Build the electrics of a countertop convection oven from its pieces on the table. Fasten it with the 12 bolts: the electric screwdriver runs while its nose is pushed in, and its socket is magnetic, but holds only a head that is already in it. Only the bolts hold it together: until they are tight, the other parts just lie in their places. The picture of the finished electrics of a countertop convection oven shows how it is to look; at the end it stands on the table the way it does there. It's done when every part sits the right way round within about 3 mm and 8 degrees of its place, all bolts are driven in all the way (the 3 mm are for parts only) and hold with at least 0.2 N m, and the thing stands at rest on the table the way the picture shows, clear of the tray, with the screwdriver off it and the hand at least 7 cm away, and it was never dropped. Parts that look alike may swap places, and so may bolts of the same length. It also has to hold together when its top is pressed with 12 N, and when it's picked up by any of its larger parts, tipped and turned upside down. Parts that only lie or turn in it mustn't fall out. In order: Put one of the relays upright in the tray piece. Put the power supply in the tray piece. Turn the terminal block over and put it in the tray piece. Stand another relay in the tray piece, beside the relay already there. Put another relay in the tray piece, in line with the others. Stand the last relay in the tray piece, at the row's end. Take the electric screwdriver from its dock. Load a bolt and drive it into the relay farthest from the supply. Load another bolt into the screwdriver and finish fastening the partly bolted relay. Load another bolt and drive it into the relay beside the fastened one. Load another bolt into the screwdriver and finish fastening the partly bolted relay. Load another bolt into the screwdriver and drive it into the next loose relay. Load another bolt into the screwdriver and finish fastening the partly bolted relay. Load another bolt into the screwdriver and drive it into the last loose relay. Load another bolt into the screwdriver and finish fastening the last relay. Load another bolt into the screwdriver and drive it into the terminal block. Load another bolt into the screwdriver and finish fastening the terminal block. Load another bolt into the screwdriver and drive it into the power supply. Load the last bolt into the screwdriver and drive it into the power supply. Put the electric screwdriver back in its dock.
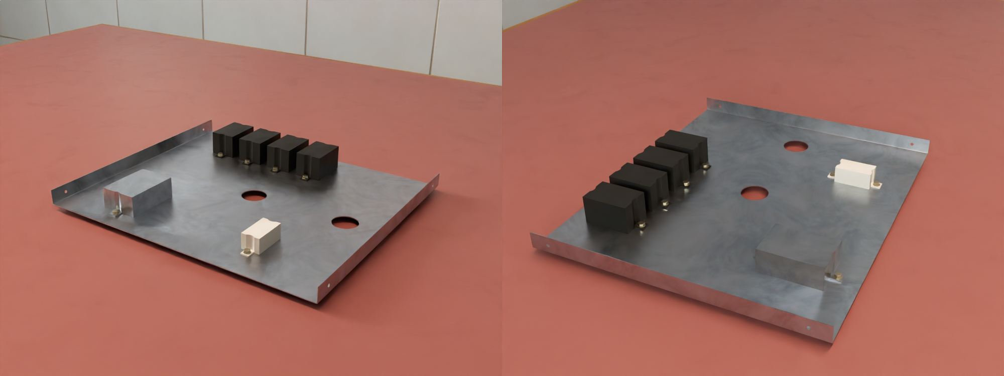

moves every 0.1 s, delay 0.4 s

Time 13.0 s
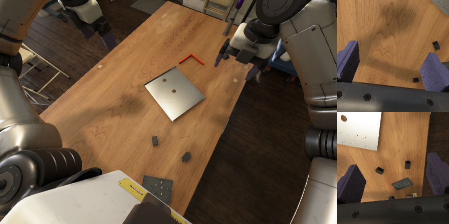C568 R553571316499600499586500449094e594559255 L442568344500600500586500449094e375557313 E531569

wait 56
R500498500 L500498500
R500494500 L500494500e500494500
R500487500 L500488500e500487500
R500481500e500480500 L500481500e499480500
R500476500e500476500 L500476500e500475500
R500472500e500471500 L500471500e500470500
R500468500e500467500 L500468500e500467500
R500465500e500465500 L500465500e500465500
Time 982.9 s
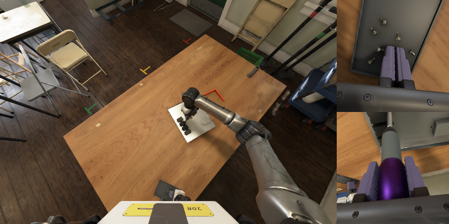C569 R536676311512596475588502548036e593625270 L506719192466593510527500596002e446653167 E500569

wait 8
R500504499
R500502499
R500500500
R500498500
R501497500
R501496500
R501494501
R500493501
R500495500e503494503
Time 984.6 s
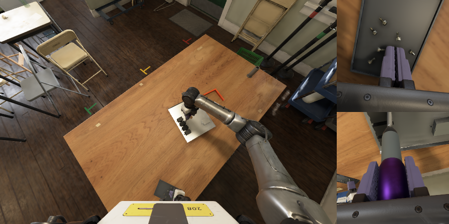C569 R536674310512596476588501548036e593625270 L506719192466593510527500596002e447653167 E500569

R500497499
hold
hold
hold
hold
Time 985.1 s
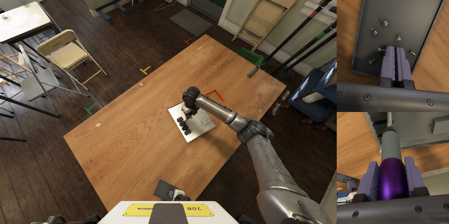C569 R536672310512596476588501548036e595623271 L506719191466593510527500596002e447652167 E500569

hold
hold
hold
hold
hold
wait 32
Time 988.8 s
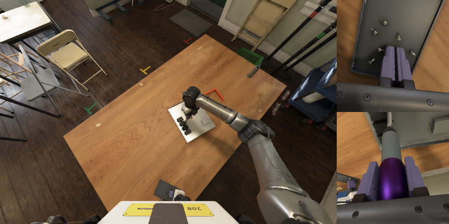C569 R536673310511596476588501548036e595623271 L506719192466593510527500596002e447653167 E500569

hold
R500498501 L500499500
R500496501 L499495500
R500492500e503495503 L500490502
R500488500e506488507 L501486507498502498500
R501483500500501500500e508483509 L503485515496504495500
R501479499501504500500e510481509 L503487527492507491500
R500479495502508500500e512483505 L502492537489510488500
R498481491503513500500 L502497545487513486500
R496484486504519500500 L501499549487514485500
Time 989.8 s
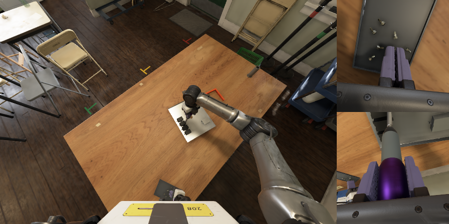C569 R536668310511596476588501547036e597619273 L507713194469595508529502596002e445653167 E500569

R495488482505526500500 L501499550486514484500e490512540
R494490479505531500500 L501498549486513484500
R494492476505533501500 L502497550487512484500
R495492475504534502500 L502497549487511485500
R496493476502535502500 L502496549488509485500e501504543
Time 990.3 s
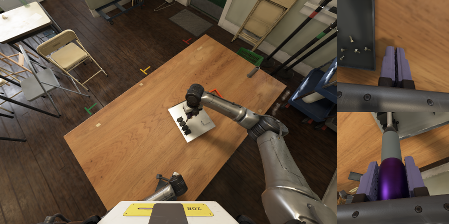C569 R535659304506598480598499520036e602617272 L507711217493599490552512585002e439658183 E500569

R496492477501535503500 L502495549488506485500
R495492477500535503500 L503495549488503485500
R496491475499535503500e509510481 L504495548488501484500
R497491474497535504500 L504495549489498484500
R496490476497534504500 L502494551490495484500
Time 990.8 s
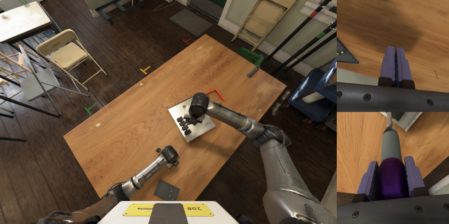C569 R532655292493599486592501460036e607623263 L508709242516593467569513571002e439661204 E500569

R495492480496531504500 L501495551491492484500
R493494486496526503500 L502496551492489484500
R492497493496520503500 L504495551494487485500
R490499501497514502500 L508494546495486487500
R487501509499507501500 L510495533497487490500
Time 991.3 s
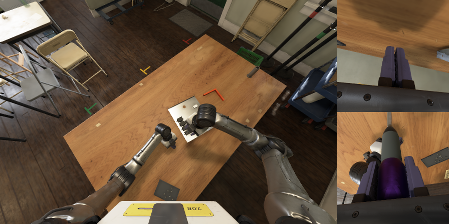C569 R530651279480597490552502415036e611629252 L510707268543576452569507572002e445659224 E500569

R486501512 L513497518498490493500
R488502512500501500500 L516499504
R491501510 L517500496500498499500
R495501507 L514501494
R497499504 L507500495
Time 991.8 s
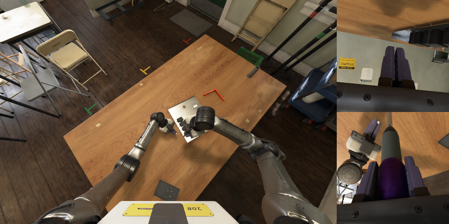C569 R524651280475597491532499405036e606633252 L514704288568560458552500585002e451655235 E500569

R498499502
hold
hold
hold
hold
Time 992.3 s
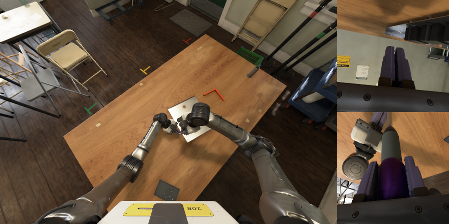C569 R521652283475596491532499405036e602634255 L519704286569559459551500586002e454655234 E500569

L500500500
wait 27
R500500501
R498501502
R497501502
R496501503
R497502503
hold
R500501500
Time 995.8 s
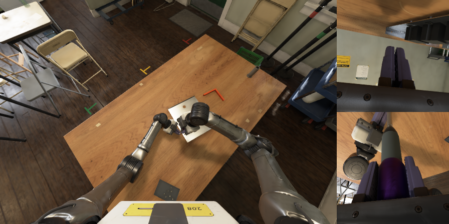C569 R520652284475596491532499405036e602634255 L519704286569559459551500586002e454655234 E500569

R500501500
R500502500
R500502500
R501501500
hold
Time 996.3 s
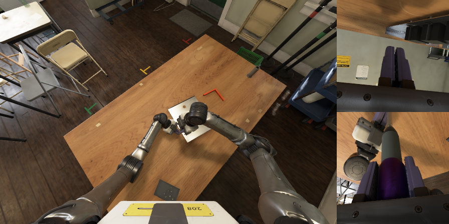C569 R520654285475596491532499405036e601634255 L519704286569559459551500586002e454655234 E500569

hold
hold
hold
hold
hold
hold
